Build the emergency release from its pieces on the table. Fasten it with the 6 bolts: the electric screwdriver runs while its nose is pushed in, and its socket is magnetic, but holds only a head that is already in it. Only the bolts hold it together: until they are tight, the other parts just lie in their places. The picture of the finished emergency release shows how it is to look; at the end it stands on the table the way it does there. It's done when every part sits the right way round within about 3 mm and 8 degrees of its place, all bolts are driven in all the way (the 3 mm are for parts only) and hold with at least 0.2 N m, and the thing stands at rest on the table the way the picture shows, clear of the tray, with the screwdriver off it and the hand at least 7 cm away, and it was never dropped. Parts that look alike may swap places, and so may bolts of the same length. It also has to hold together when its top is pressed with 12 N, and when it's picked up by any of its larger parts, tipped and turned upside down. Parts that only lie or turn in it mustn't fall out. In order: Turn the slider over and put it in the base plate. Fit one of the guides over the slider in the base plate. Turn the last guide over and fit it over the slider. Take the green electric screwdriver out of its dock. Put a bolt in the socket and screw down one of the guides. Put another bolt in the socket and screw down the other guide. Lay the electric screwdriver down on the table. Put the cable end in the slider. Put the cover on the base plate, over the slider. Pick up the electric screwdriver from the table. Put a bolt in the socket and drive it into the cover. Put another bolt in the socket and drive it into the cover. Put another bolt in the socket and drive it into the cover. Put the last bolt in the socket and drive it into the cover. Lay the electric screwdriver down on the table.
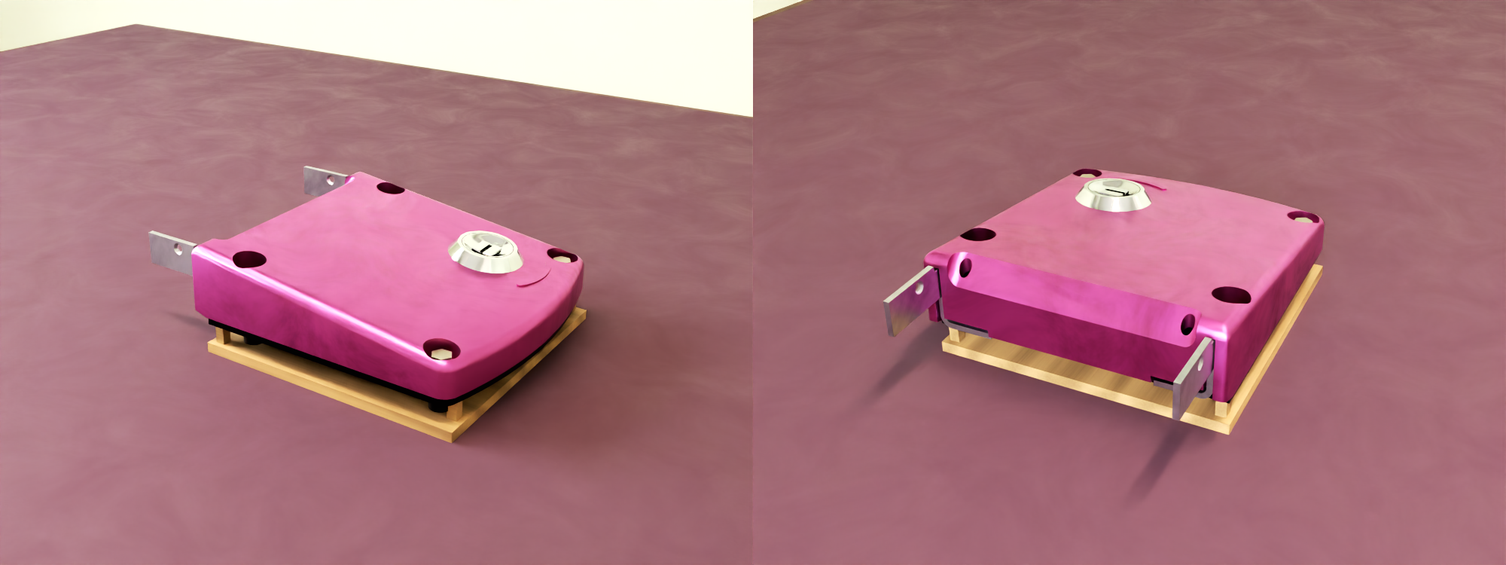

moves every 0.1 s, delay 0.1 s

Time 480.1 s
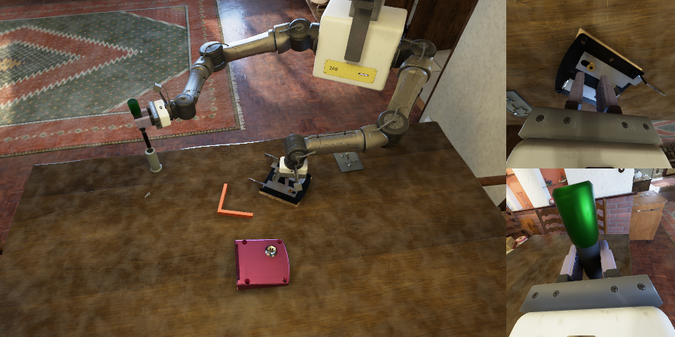C551 R391705474410500457457498590029e454703574 L527751443502600495400503509023e611702459

R499478499e500477500 L500478499e500477501
R500471500e501470500 L500472499e500470501
R500469500e501468500 L500470500e500469501
R500466500e501466500 L500467500e500466502
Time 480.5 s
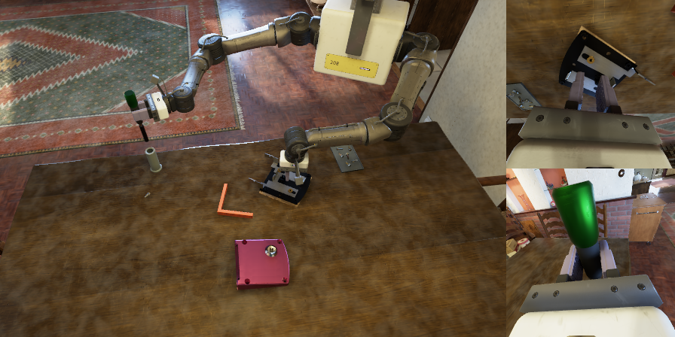C551 R391693474410500457457499590029e453691574 L527739443502600495400503509023e611689458

R499465500e502465499 L500466500e499466502
R499467500e503467499 L500467500e499467503
R500470500e503470499 L500471500e499470504
R501475499e504475499 L500476500e499476504
